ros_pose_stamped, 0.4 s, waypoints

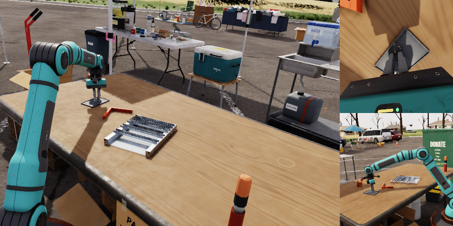R 727 510 29, -2 -7 -100, -91 41 -1, 11. Base. Camera -182 -840 659, 70 59 -40, 67 -74 8
pose: {position: {x: 0.7269, y: 0.5097, z: 0.0293}, orientation: {x: 0.544, y: -0.839, z: 0.025, w: 0.028}}
gripper: {position: 0.0110}
base: {forward: 0.0000, left: 0.0000, turn_left: 0.000}

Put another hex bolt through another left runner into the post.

pose: {position: {x: 0.7270, y: 0.5090, z: 0.0134}, orientation: {x: 0.570, y: -0.821, z: 0.026, w: 0.029}}
base: {forward: 0.0000, left: -0.0002, turn_left: 0.000}
